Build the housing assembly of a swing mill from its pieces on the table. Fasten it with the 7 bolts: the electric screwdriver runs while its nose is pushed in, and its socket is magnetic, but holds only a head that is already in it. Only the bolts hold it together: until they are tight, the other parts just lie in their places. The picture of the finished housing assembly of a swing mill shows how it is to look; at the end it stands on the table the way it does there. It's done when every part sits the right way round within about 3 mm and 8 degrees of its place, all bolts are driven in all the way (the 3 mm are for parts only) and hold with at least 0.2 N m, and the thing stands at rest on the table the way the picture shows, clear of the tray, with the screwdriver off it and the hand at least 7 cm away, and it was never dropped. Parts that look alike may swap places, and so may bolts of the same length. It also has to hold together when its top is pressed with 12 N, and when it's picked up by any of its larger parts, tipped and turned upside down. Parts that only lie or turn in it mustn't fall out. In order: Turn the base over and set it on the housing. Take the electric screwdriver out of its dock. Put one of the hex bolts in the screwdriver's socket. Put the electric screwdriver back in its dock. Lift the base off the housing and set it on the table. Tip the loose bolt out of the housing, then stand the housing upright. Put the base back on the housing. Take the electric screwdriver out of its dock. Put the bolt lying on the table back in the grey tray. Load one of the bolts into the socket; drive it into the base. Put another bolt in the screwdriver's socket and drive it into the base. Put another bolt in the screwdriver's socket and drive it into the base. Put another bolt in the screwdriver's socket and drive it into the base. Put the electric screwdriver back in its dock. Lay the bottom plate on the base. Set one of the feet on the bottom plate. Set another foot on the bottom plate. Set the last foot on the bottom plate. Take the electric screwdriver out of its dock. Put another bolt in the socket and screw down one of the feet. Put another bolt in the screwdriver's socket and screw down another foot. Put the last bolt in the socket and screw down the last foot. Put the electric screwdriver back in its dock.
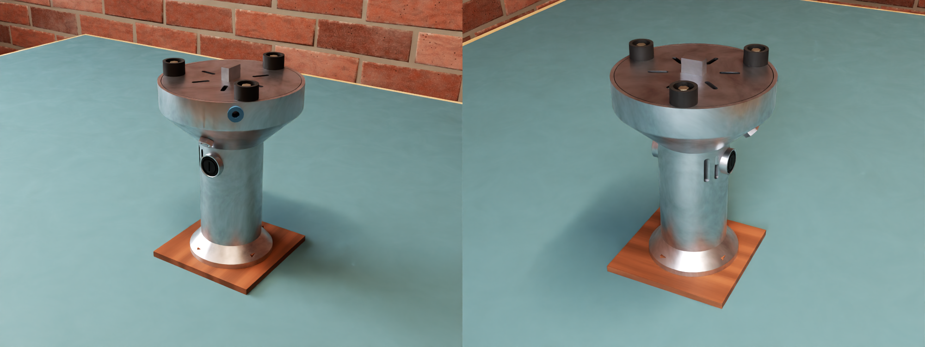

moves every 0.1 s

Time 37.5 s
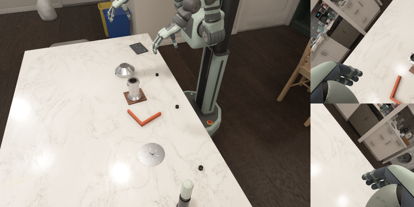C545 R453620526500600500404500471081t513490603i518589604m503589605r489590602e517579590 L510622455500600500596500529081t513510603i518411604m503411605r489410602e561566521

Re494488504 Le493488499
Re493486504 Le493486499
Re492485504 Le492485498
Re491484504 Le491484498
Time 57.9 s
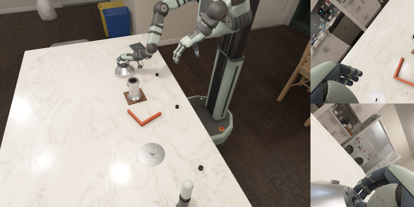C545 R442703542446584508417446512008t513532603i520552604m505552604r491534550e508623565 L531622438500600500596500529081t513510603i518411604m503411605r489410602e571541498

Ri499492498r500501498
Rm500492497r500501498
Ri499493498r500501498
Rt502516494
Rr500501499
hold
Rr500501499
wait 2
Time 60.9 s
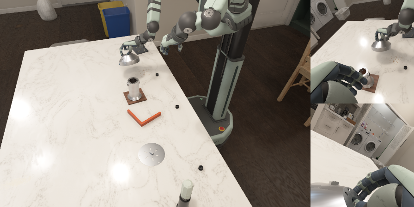C545 R451681539461589476410470532007t513532603i519551604m505551604r491536547e501597578 L518623455531586540591485462036t513482604i518435605m503433605r490435602e571552466

R518481496479503490500 L484501524522517503500t503465487i499521495m500512497e507545445
R517479496479503490500 L484501525522516505500t502473490i499517496m500512498
R516480497480502491500 L483501525522513508500t498519505i500492502m500499502e498556460
R515481499481502492500 L482501525522510509500t498527509
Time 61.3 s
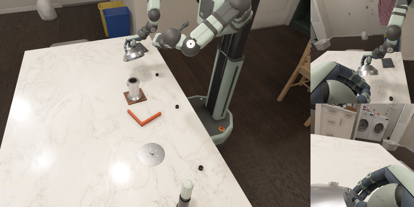C545 R459673536472582450409494542007t513532603i519551604m505551603r491536547e499588592 L510623466535573559580510441009t514465600i517446604m503442604r490437602e573573445

R514481499481502492500 L483500527522507512500m500494502
R514481497480502491500 L483500529523504514500
R515481497479502490500 L483500531523502517500
R514481497479502490500e499503535 L482501530522498519500e490537496
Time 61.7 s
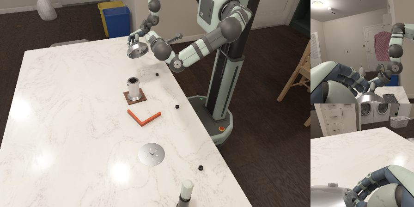C545 R464665534479569431411517543007t513532603i519550604m505551603r491536547e498585606 L503623476526558577571542444033t513483605i517438605m503438605r490437602e569593439

R515481497479502491500 L481502531520494520500
R517482496480502491500 L482503531518491520500
R517483495480502491500 L483502532515488521500e493515502
R516485496481502491500e502510523 L483501532511484521500
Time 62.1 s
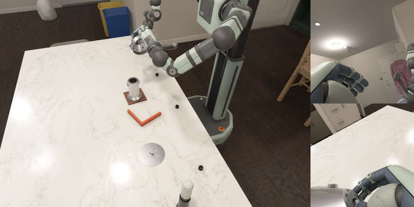C545 R472656530485544412418544536006t512532603i519550604m505551604r491536547e499587619 L492623492496537593556578472034t513484605i517438605m503438605r490437602e565602439

R515486498484502493500 L484501532507485517500
R514487499486502494500m500492497 L486503533504490511500
R511487498487501494500 L489502531502494506500
R510493498490501495500 L493504527501498502500
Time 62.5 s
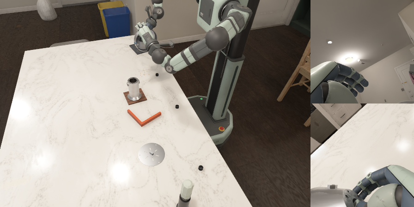C545 R477651529486528405423557528006t512532603i519550604m505551604r491536547e500590627 L485625503478530593547587483034t513484605i517438605m503438605r490437602e560604442

R508494499492501497500 L496503522
R505494499494500498500 L497502516
R503496500496500498500 L499501509
Rt504515493
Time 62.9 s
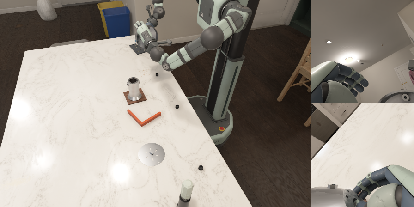C545 R479649529486520403426563523006t512532603i519550604m505551604r491536547e500592630 L483626511478529593547587484034t513484605i517438605m503438605r490437602e556604444

hold
L501499500
hold
hold
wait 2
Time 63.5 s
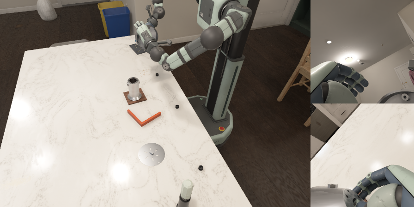C545 R479649528486520403426563523006t512532603i519550604m505551604r491536547e500592630 L483626511478529593547587484034t513484605i517438605m503438605r490437602e556604445

hold
hold
hold
hold
hold
hold
hold
hold
hold
hold
hold
hold
Rt504515493
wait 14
Rt504516494
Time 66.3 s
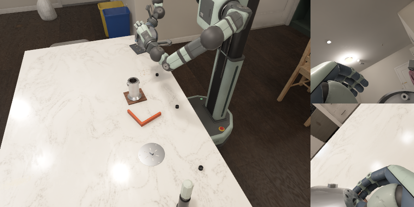C545 R479649528486520403426563523006t513532603i519550604m505551604r491536547e500592630 L483626511478529593547587484034t513484605i517438605m503438605r490437602e556604445

L502500502500499501500
L503501506500496503500
L503502510500493504500t500499500r500501500
Rt504516493 L501502513500493504500
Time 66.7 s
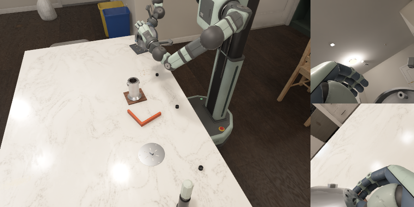C545 R479649528486520403426563523006t513532603i519550604m505551604r491536547e500592630 L483627513470528591544589487033t513484605i517438605m503438605r490437602e556604444

L500502514500496503500t500498500i500501500m500502500r500502500
L498502514500498502500t500496499m500501500r500502500
L496502514t500490498i500505499m500503499r500502500
L496502511t501482495i500509498m500505498
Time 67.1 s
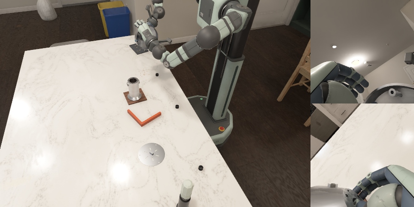C545 R479649528486520403426563523006t513532603i519550604m505551604r491536547e500592630 L482628519467527590543590489028t513480604i517439605m503439605r490439602e553605447

L498501509t502479493i500512497m500506498r500501500
Lt500506502i500498501m500500501
Lt499514504
R502499500 L501499500i500494502
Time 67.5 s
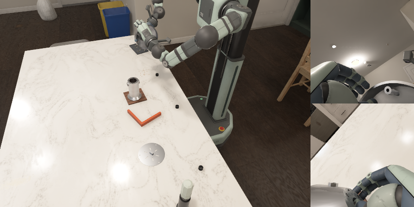C545 R479649529486520403426563523006t513532603i519550604m505551604r491536547e500592630 L481628521467527590543590489023t513477604i517442605m503441605r490440602e552605448

Lt499505501i500502500m500503500r500504500
L501499501i500504500m500505500r500505500
Lt500498500m500505500r500505500
Li500503500m500505500r500505500
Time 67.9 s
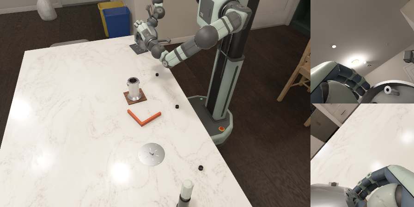C545 R479649528486520403426563523006t513532603i519550604m505551604r491536547e500592630 L481628521467527590543590489022t512480605i517445605m503445605r490444602e552605448

Li500504500m500505500r500505500
Lm500505500r500505500
Li500504500m500505500r500505500
Li500504500m500505500r500505500
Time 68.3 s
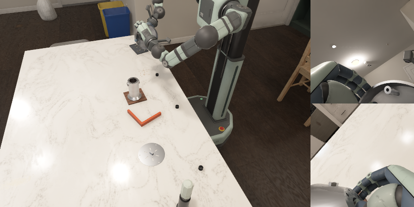C545 R479649528486520403426563523006t513532603i519550604m505551604r491536547e500592630 L481628521467527590543590489016t513479605i517450605m503452605r490451602e552605448

Li500504500m500505500r500505500
Li500504500m500505500r500505500
Li500504500m500504500r500505500
Li500504501m500501500
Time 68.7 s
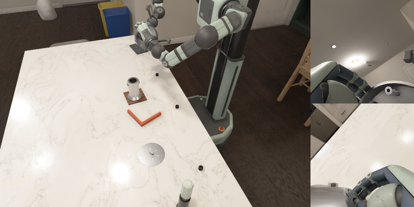C545 R479649528486520403426563523006t513532603i519550604m505551604r491536547e500592630 L481628521467527590543590489011t513479605i517454605m503456606r490457602e552605448

Li500505500
Lt500492499i500502499m500502499r500504500
Lt502481494i500508495m500506497
Lt503470488i499513492m501509495
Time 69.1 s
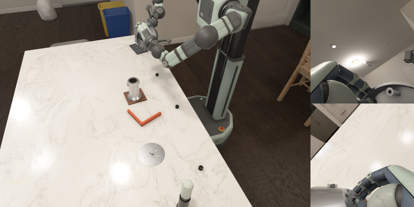C545 R479649528486520403426563523006t513532603i519550604m505551604r491536547e500592630 L481628521467527590543590488000t513471603i518458604m503459605r490460603e552605448

Lt504469484i499516491m501510495
Lt504472486m501509495
Lt504472485i498517491m500511494r500501500
Lt504472485i499518491m501512494
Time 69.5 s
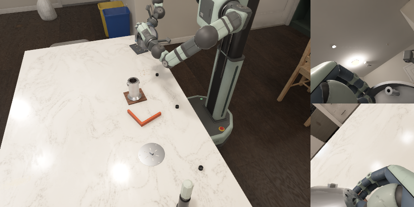C545 R479649528486520403426563523006t513532603i519550604m505551604r491536547e500592629 L481628521467527590543590489000t513469603i517458604m503459605r489461603e552605448

hold
hold
Lt504471484
hold
hold
hold
hold
hold
hold
hold
Lm500512493
hold
hold
hold
hold
hold
hold
hold
hold
hold
hold
Lm500512492
hold
hold
hold
hold
hold
hold
hold
hold
Ri499495498
hold
hold
Ri499495499
hold
hold
hold
hold
Lt505471485
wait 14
Rt503516493
hold
Lt504471485
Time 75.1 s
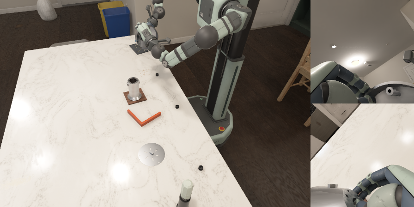C545 R479649528486520403426563523006t513532603i519550605m505551604r491536547e500592630 L481628521467527590543590489000t513469603i517459604m504460605r489462603e552605448

Rt503515493
Rt502507497i500498499m500496498 Li499516491
Rt501500500i500501500m500500501
Rt500499500m500501500 Lm501513492
Ri500501500m500501500
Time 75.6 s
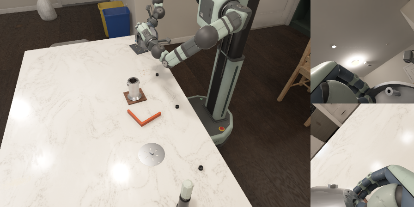C545 R479649528486520403426563523010t512530603i519551605m505552604r491536547e500592630 L481628521467527590543590489000t513469603i517459604m503460605r489462603e552605448

Ri500501500m500501499
Rt501499500i500502500m500502500 Lm501512493
Rt501497500i500503500m500504500 Lm502511493
Rt502497500m500503500
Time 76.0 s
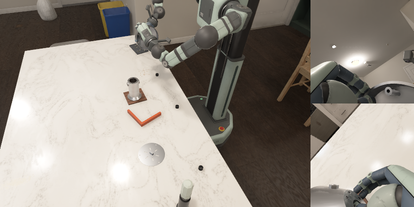C545 R479649528486519403426563523012t511529603i519553605m505554604r491536547e500592630 L481628521467527590543590489000t513469603i517459604m503460605r489462603e552606448

Ri500501500m500501500 Lm501512493
Rm500498500
R500500501499493503500t502494500i500502500m500501500r500499502e502504510 Lm502511493
R498500502497481506500t502492501i500503501m500502501r500498505
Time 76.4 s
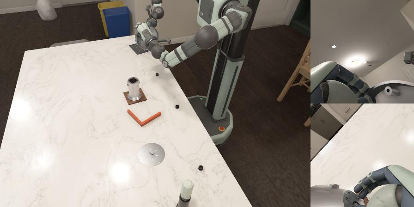C545 R479649528494518402422561516018t513525603i519555605m505555604r491535547e501593632 L481628520467527590543590489000t513469603i517459604m503460605r490462603e552605448

R497499504495478506500t502490501i501505501m500504501r500498505 Lm501512492
R498499506493482503500t501490501i501504501m500504501r500499505
R500499506493488500500t501492500i501503500r500500504
R501499505494492499500t500494500r500500503
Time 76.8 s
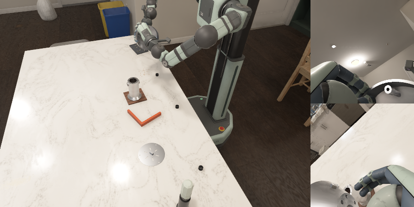C545 R479648530517508402420559491032t514515604i520560605m505560605r491534554e504600641 L481628521467527590543590488000t513469603i517459604m504460605r490462603e551605448

R501499505496494499500t500498500m500501500r500500502
R501499507497496500500i500501500
R500499509498497500500t500501500r500500501 Lt504471485
R499498511498497499500t499502500
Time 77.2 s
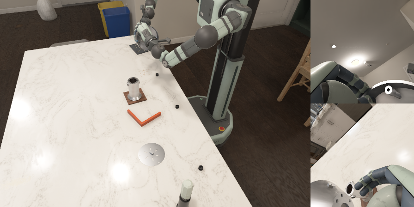C545 R479648533523505403421559484034t513514604i520560605m505560605r491534555e506602645 L481628521467527590543590488000t513469603i517459604m504460605r490462603e551605448

R498498513t499503500 L500500499499499498500i499516491
R498499515t499503500 L497503495496498496500
R498499519501500501500 L494505491492497493500
R497498524502499502500 L491508488488496490500
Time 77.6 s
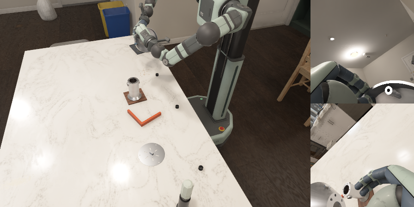C545 R477648541525504403421559483031t513517604i520561605m505560605r491534555e510602650 L478631518467538586550585482000t513469603i517459604m504460605r489462603e553602447

R500497518506498506500t500501500 L490509486485495488500
R506496501511496510500 L488510483483494486500
R512496487514494513500 L487511481483494486500m501513492
R514497481515494514500 L487512480484494486500
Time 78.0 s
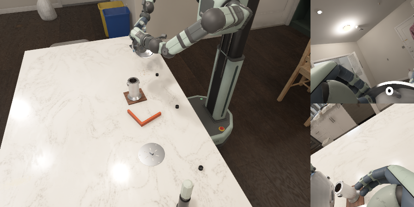C545 R479647542528521406414550485030t513518604i520561605m505560605r491534555e511597651 L473636511470561573566569470000t513469603i517459604m504460605r489462603e555589448

R514497482514495513500 L488512481484494486500
R514496483514495514500 L488511483483494486500m501512492
R514495484515494514500 L488510485483494486500
R514496485515494513500 L489510485483494486500
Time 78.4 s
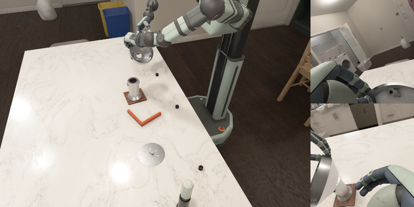C545 R485646534528550418406532487030t513518604i520561605m505560605r491534555e507586641 L467644502481585550583541462000t513470604i517460604m504460605r490462603e554579454

R514497484514494514500 L488511484483494486500
R514497482514495514500 L487512483483494486500i499515492
R514496482514495513500 L486513483483494486500
R514497482514494513500 L487512484484495487500
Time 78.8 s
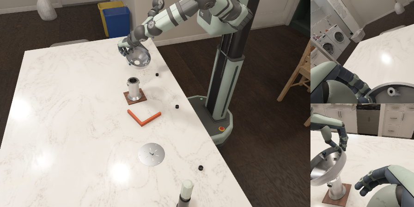C545 R490646527523569432403517484030t513518604i520561605m505560605r491534555e506574624 L462650494496596529591515463000t513470604i517459604m504460605r490462603e548573465

R515497482515494514500 L487513485483494486500
R516496482515495514500 L486514485483494486500i499516491
R515497483513495513500 L486514486484495487500
R514499484512495512500 L487513487485495487500
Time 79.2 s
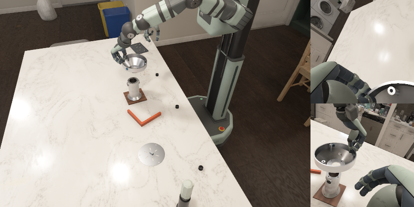C545 R497646519510587452403498476030t513518604i520561605m505560605r491534555e511562603 L455657485517598502594484471000t513470604i517459604m504460605r490462603e538577479

R512499486511496510500 L491515491488496490500i499515491
R509499489509497508500 L497519497493498495500i498515492
R508498492507497507500 L501520499497499498500
R507498494505498505500 L502515499
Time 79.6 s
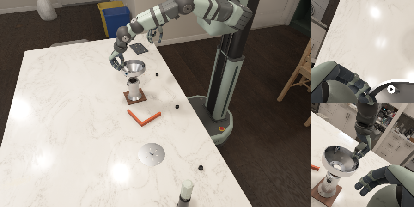C545 R500646515501593464405490471030t513518604i520561605m505560605r491534555e518557588 L453666483525597494594474476000t514470604i518459604m504460604r490462603e532585485

R505499496503499503500 L502509500i498515492
Lt503471484
hold
hold
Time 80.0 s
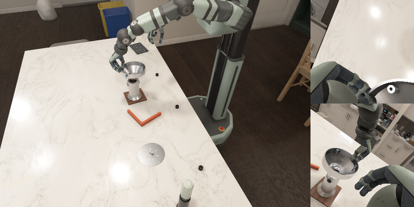C545 R500646514500594466405489470030t513518604i520561605m505560605r491534555e520557586 L453668483525597494594475476000t514470603i518459604m504460604r490462603e531587485

hold
hold
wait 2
Lt502471484
hold
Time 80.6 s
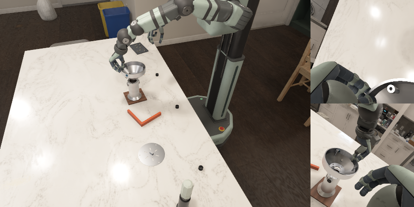C545 R500646514500594466405489470030t513518604i520561605m505560605r491534555e520557586 L453668483525597494594475476000t514470603i518459604m504460604r490462603e532587485

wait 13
Lt502471485
hold
hold
hold
hold
hold
hold
hold
hold
hold
hold
hold
Lt501471485
hold
hold
